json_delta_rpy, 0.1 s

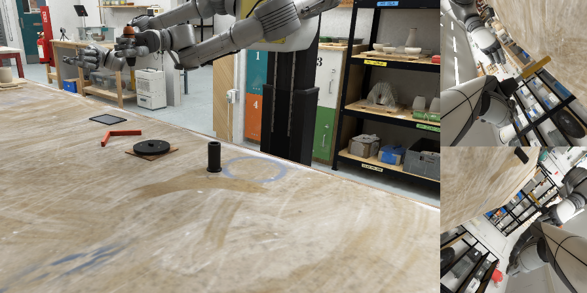R 784 -263 314, 97 19 15, -18 98 -6, 0, tips 19 46 122, 20 57 123, 7 48 68, -11 47 60. L 730 -58 348, 93 37 -6, -37 93 5, 0, tips 22 -64 115, 22 -41 73, 6 -40 72, -10 -37 66. Base. Camera 1307 857 457, -69 -63 -35, -67 74 1

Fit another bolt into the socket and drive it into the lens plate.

{"right": {"position": {"x": -11.0, "y": 15.6, "z": -8.9}, "rotation": {"roll": -0.2, "pitch": 0.9, "yaw": 3.7}}}
